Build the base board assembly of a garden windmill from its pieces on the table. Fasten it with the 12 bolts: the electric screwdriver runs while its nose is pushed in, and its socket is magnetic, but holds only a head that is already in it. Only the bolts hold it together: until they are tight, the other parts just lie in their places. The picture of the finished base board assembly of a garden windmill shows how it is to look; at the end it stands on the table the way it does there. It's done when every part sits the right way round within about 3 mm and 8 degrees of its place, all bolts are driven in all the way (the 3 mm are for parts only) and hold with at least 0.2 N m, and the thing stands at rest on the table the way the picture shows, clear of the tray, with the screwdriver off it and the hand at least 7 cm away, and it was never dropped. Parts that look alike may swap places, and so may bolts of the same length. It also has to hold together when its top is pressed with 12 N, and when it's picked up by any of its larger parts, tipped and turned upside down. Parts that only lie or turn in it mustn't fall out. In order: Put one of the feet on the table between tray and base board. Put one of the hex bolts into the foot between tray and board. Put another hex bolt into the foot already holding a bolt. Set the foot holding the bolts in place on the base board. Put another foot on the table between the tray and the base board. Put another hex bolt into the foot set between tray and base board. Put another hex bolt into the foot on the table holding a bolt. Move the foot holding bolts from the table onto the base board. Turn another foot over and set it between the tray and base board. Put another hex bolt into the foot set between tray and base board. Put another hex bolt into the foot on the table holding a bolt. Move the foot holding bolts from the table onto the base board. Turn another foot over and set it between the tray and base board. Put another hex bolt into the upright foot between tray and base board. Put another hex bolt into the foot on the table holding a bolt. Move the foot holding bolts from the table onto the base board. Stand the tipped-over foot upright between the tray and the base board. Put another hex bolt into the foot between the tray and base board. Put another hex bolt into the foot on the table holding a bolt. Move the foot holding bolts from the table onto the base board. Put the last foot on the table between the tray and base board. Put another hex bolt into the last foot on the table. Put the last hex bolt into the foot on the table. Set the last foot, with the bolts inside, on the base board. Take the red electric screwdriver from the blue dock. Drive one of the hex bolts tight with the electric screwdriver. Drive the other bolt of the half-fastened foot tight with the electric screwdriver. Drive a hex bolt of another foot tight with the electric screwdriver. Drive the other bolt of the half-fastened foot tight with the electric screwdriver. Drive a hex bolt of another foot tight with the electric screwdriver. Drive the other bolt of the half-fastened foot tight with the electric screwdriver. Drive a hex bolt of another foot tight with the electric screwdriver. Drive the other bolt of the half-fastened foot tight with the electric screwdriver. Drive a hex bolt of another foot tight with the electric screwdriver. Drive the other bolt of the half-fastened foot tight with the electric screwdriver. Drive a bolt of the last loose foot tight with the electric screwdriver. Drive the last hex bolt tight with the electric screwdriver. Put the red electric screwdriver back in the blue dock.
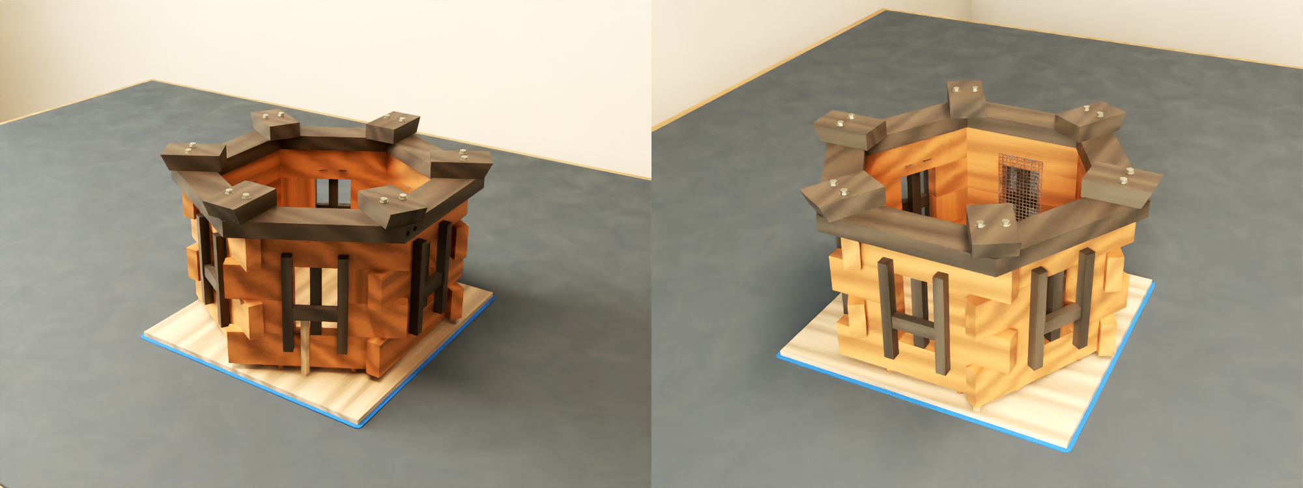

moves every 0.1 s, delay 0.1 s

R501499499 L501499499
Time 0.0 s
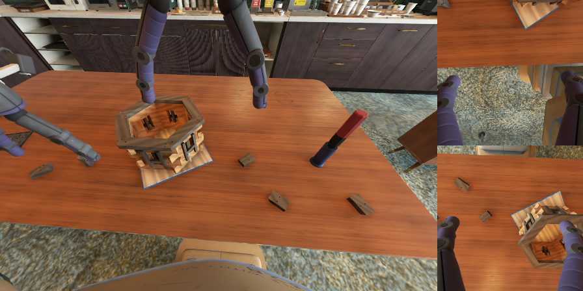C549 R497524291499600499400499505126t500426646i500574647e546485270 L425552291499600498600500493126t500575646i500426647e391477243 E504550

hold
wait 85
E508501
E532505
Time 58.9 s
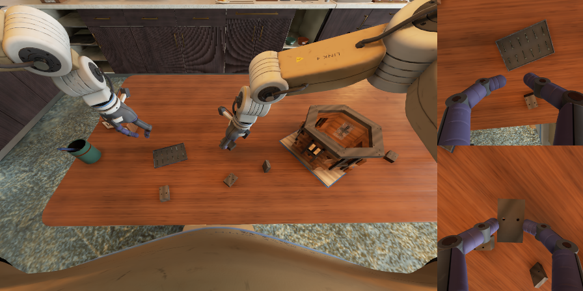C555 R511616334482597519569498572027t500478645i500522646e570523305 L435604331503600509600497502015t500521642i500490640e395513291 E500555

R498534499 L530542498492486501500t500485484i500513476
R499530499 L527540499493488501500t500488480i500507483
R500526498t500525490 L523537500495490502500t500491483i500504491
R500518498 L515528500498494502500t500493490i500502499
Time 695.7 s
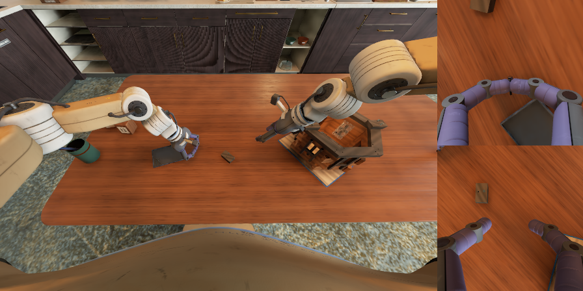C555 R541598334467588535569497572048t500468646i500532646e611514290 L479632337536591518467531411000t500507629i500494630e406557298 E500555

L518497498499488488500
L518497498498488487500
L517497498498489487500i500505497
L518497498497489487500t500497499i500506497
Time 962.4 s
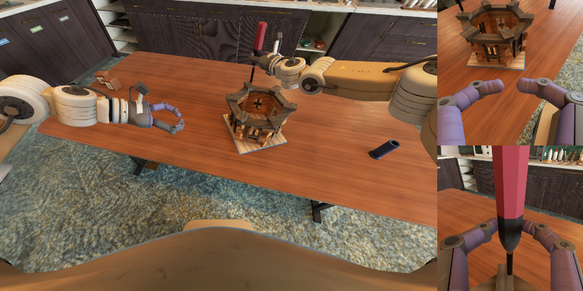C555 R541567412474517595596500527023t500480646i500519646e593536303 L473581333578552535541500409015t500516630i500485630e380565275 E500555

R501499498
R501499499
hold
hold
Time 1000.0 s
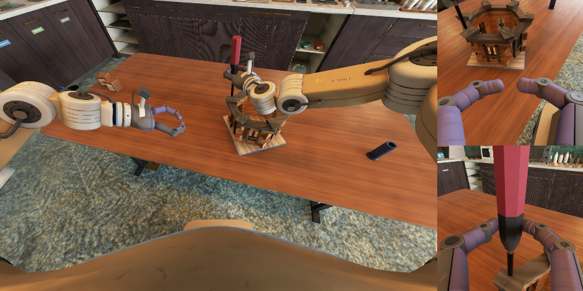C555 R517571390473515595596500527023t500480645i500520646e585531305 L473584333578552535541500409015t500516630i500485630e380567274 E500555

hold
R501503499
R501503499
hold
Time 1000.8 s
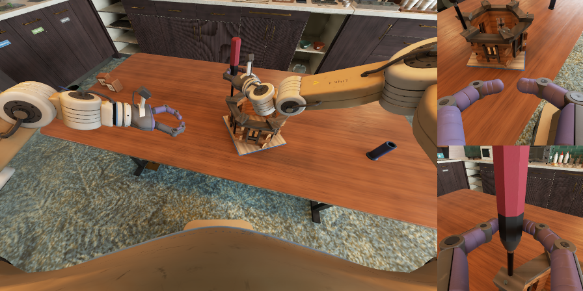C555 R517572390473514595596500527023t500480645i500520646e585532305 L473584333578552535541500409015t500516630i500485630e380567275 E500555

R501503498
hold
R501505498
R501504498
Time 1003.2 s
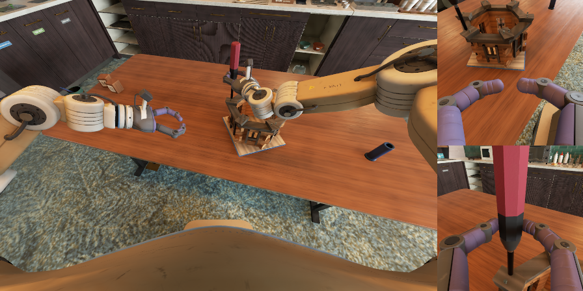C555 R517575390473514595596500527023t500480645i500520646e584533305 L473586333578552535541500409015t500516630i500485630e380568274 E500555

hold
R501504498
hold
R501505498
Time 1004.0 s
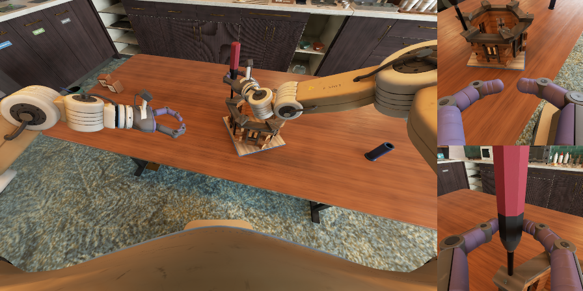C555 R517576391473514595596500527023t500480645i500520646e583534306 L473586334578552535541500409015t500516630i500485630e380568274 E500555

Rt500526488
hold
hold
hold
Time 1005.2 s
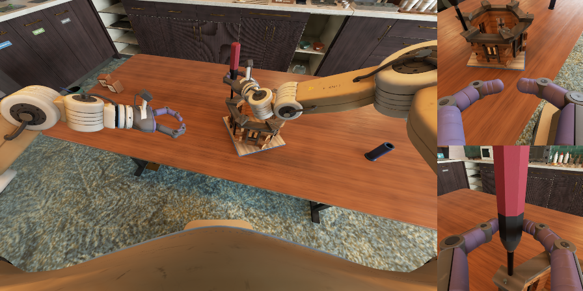C555 R517576391473514595596500527023t500481646i500520646e583534305 L473586333578552535541500409015t500516630i500485630e380568274 E500555

hold
R501504498
hold
hold
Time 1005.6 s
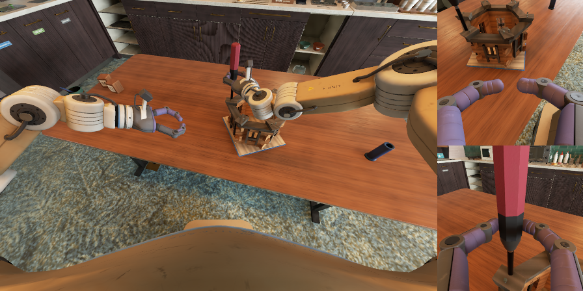C555 R517576390473514595596500527023t500481646i500520646e583534306 L473586333578552535541500409015t500516630i500485630e380568274 E500555

R501505498
hold
hold
hold
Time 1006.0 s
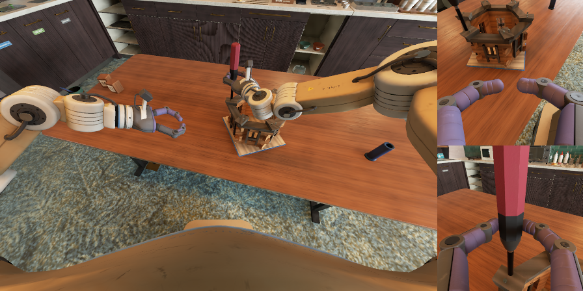C555 R517576391473514595596500527023t500481646i500520646e583534306 L473586334578552535541500409015t500516630i500485630e380568274 E500555

hold
hold
hold
Rt500525488
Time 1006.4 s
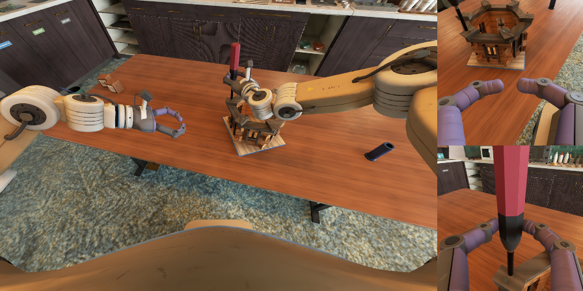C555 R517576390473514595596500528023t500483644i500523648e583534306 L473586334578552535541500409015t500516630i500485630e380568274 E500555

R502504498t500520491i500457476
Rt500519492
Rt500522490i500458476
R501504498t500524489i500460478
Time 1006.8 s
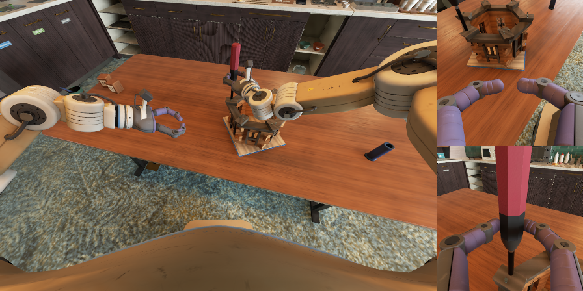C555 R517576390473514595596500528023t500481645i500520647e583534305 L473586334578552535541500409015t500516630i500485630e380568274 E500555

hold
R501505498
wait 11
R501501498i500461478
R501496498
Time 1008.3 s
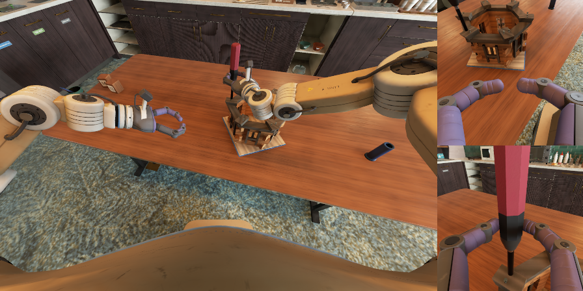C555 R517576391473514595596500527023t500481645i500520646e583534306 L473586334578552535541500409015t500516630i500485630e380568274 E500555

R501489498
R501482497
R499478494
R497483489501500501500
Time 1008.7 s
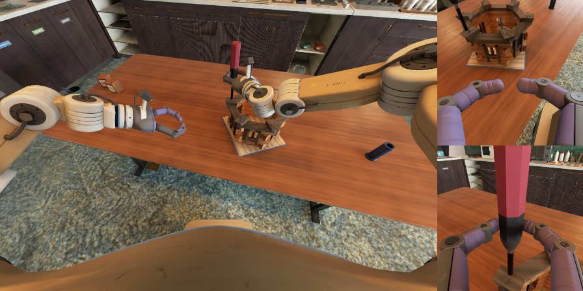C555 R516571389473515595596500528023t500481645i500520646e585530304 L473586333578552535541500409015t500516630i500485630e380568273 E500555

R497491489
hold
hold
hold
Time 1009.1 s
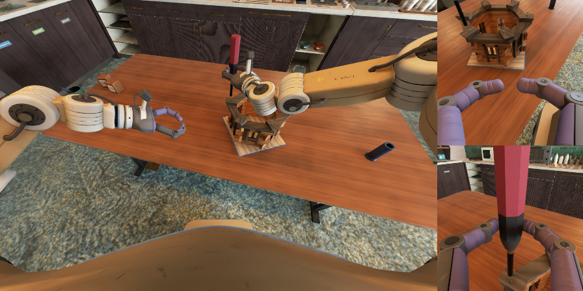C555 R516569387473514595596501527023t500481645i500520646e586529304 L473586333578552535541500409015t500516630i500485630e380568274 E500555

hold
hold
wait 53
R501499498
R502502496
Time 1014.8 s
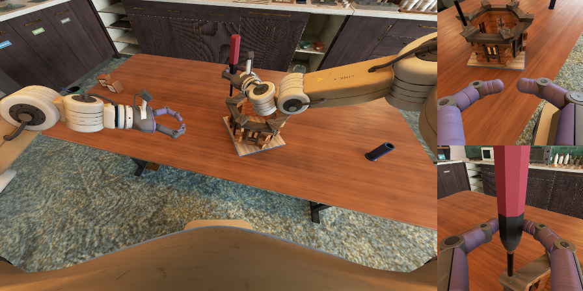C555 R516569387473514595596501528023t500481645i500520646e586530304 L473586333578552535541500409015t500516630i500485630e380568273 E500555

R503504495
R503505496
R502504497
hold
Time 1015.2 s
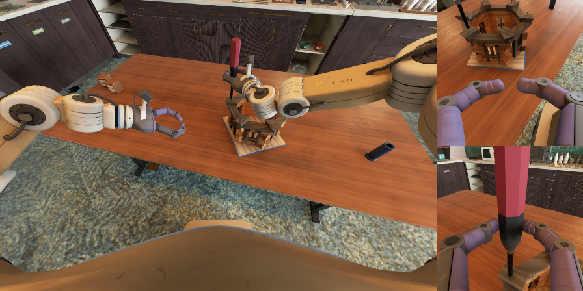C555 R516572386473514595596501528023t500481645i500520646e585530304 L473586333578552535541500409015t500516630i500485630e380568273 E500555

hold
hold
hold
R501498499
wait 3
R501498498
hold
R501501498
R501504498
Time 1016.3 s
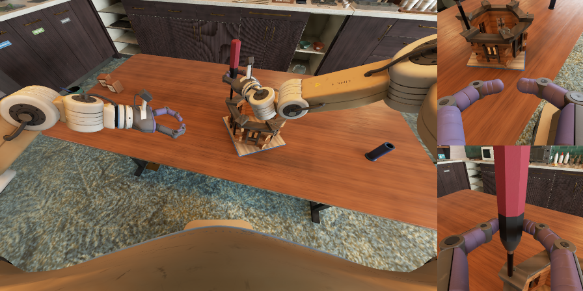C555 R516572386473514595596501528023t500481645i500520646e585531305 L473586333578552535541500409015t500516630i500485630e380568273 E500555

R501505498
R501506499
R501506499
hold
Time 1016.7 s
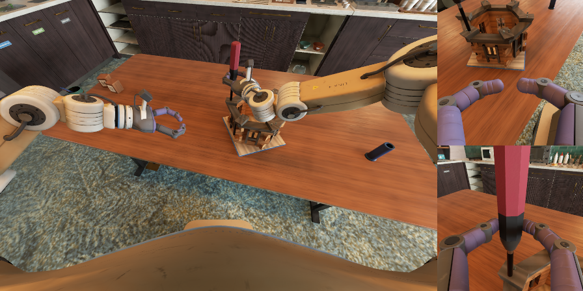C555 R516574386473514595596501527023t500481645i500520646e584532305 L473586333578552535541500409015t500516630i500485630e380568274 E500555

R501504498
hold
hold
hold
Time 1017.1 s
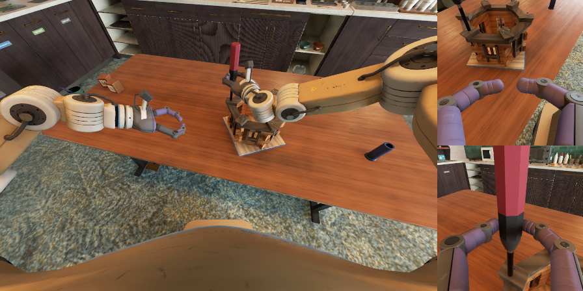C555 R516575386473513595596501527023t500481645i500520646e584532305 L473586333578552535541500409015t500516630i500485630e380568274 E500555

Re496499501
R501504498
R501504498
hold
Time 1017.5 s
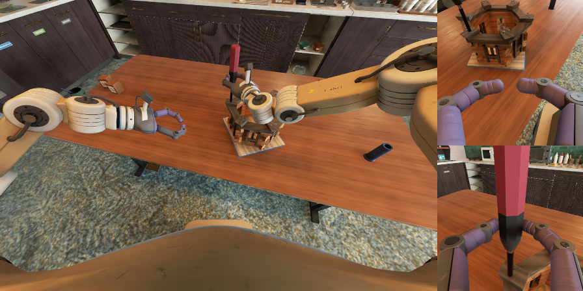C555 R516577386473513595596501527023t500481645i500520646e583533305 L473588334578552535541500409015t500516630i500485630e380569273 E500555

R501504498
hold
hold
R501504498
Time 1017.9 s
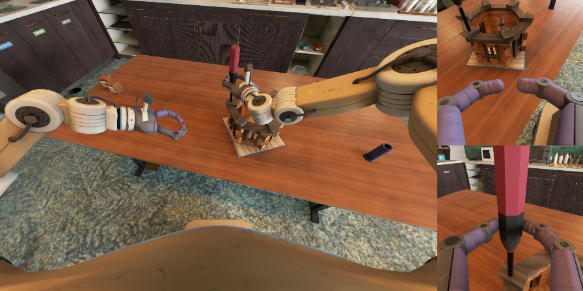C555 R516577386473513595596501527023t500481645i500520646e583533306 L473588334578552535541500409015t500516630i500485630e380569273 E500555

R501505498
hold
hold
hold
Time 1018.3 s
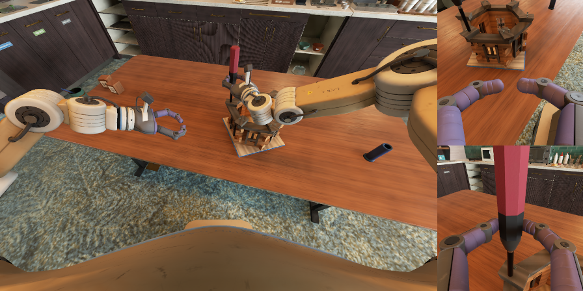C555 R516577387473513595596501527023t500481645i500520646e583533306 L473588334578552535541500409015t500516630i500485630e380569273 E500555

hold
hold
hold
hold
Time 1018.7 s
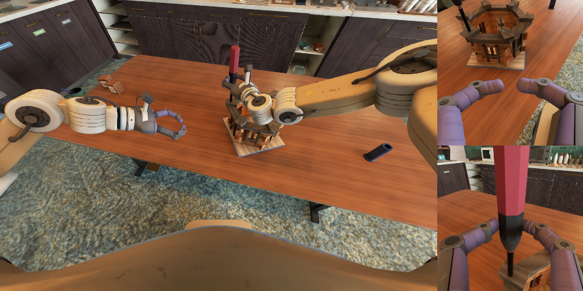C555 R516577387473513595596501527023t500481645i500520646e583533306 L473588334578552535541500409015t500516630i500485630e380569273 E500555

hold
hold
R501504497
R501505497
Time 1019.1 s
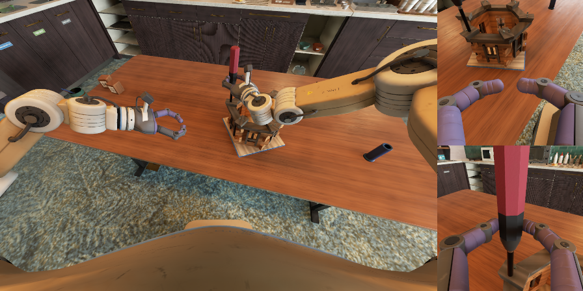C555 R516577387473513595596501527023t500481645i500520646e583533306 L473588334578552535541500409015t500516630i500485630e380569273 E500555

hold
hold
hold
hold
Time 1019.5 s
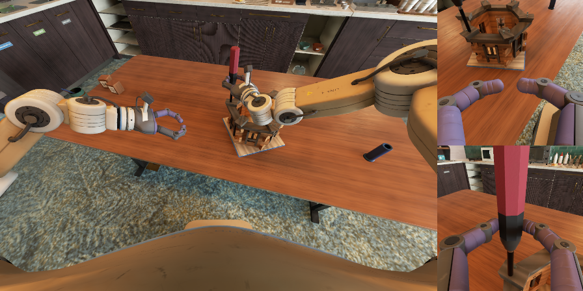C555 R516578386473513595596501527023t500481645i500520646e583534306 L473588334578552535541500409015t500516630i500485630e380569273 E500555

R501504498
hold
hold
R501505498
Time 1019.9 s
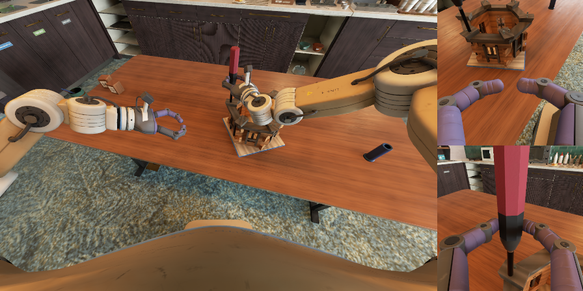C555 R516578386473513595596501527023t500481645i500520646e583534306 L473588334578552535541500409015t500516630i500485630e380569273 E500555

hold
hold
hold
hold
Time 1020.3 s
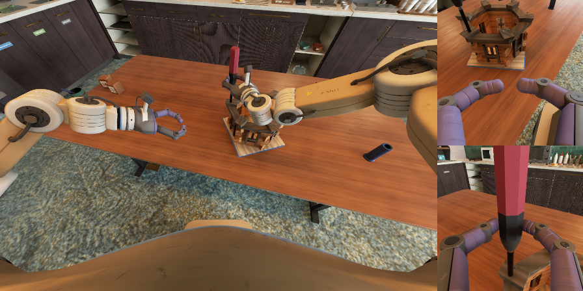C555 R516578387473513595596501527023t500481645i500520646e583534306 L473588334578552535541500409015t500516630i500485630e380569273 E500555

hold
hold
hold
hold
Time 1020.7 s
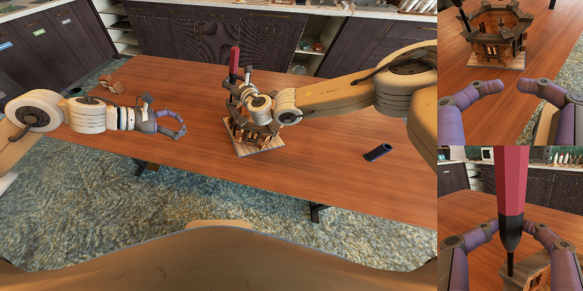C555 R516578387473513595596501527023t500481645i500520646e583534306 L473588334578552535541500409015t500516630i500485630e380569273 E500555

hold
R502505497
hold
hold
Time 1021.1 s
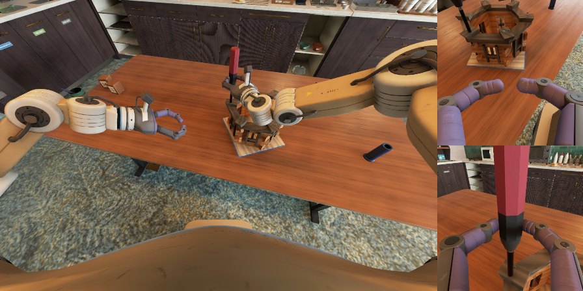C555 R516578386473513595596501527023t500481645i500520646e583534306 L473588334578552535541500409015t500516630i500485630e380569273 E500555

hold
hold
hold
hold
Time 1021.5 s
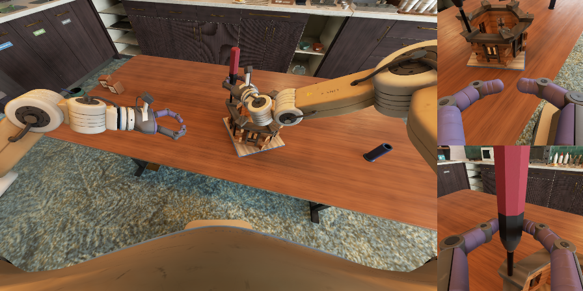C555 R516578386473513595596501527023t500481645i500520646e583534306 L473588334578552535541500409015t500516630i500485630e380569273 E500555

R501505498
hold
hold
hold
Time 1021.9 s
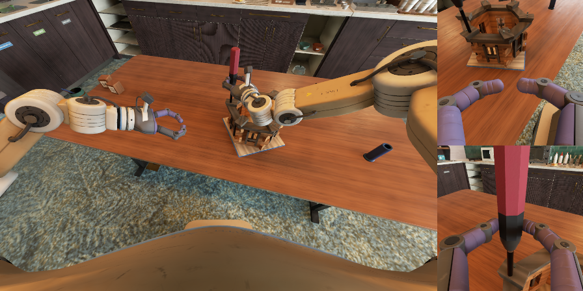C555 R516578386473513595596501527023t500481645i500520646e583534306 L473588334578552535541500409015t500516630i500485630e380569273 E500555

hold
hold
hold
hold
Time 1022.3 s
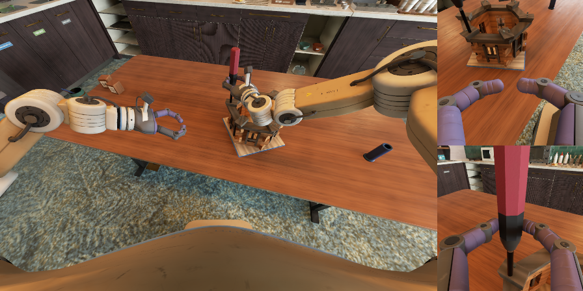C555 R516578386473513595596501527023t500481645i500520646e583534306 L473588334578552535541500409015t500516630i500485630e380569273 E500555

R501505498i500460477
Rt500521491
Rt500523490
Rt500525489
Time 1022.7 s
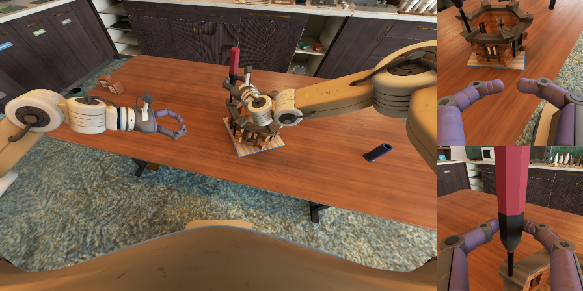C555 R516579387473513595596501528023t500480646i500519646e583534306 L473588334578552535541500409015t500516630i500485630e380569274 E500555

Ri500462479
hold
hold
hold
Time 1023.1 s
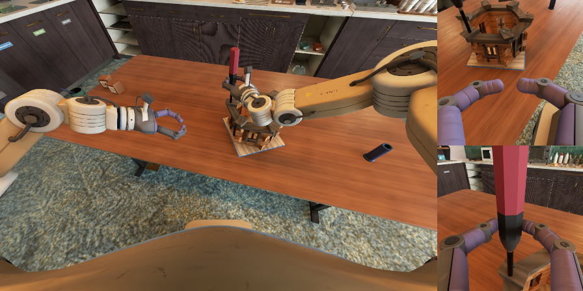C555 R516579387473513595596501527023t500480646i500519646e583534306 L473588334578552535541500409015t500516630i500485630e380569274 E500555

hold
hold
R501502498
R501498498
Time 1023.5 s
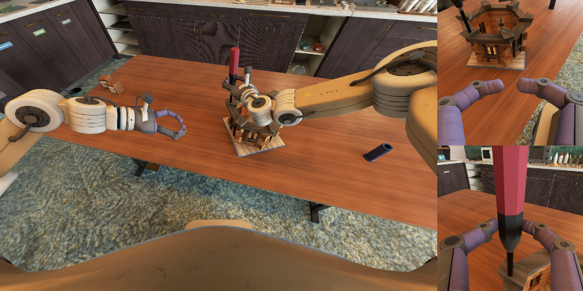C555 R516578386473513595596501527023t500480646i500519646e583534306 L473588334578552535541500409015t500516630i500485630e380569273 E500555

R500492498
R500486499
R496480497500499500500
R488473493501498500500t500526488
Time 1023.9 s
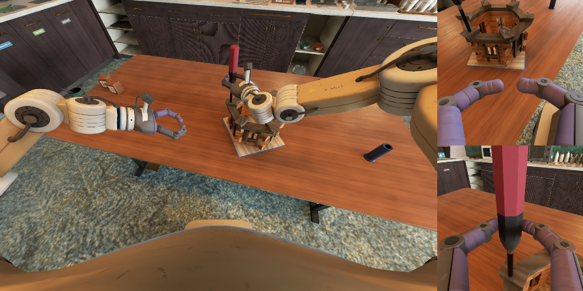C555 R515574386472514595596501528023t500480646i500519646e584531305 L473588333578552535541500409015t500516630i500485630e380569273 E500555

R479476488500496500500
R475479487500496500500
R477484488500496500500
R485489491500497500500
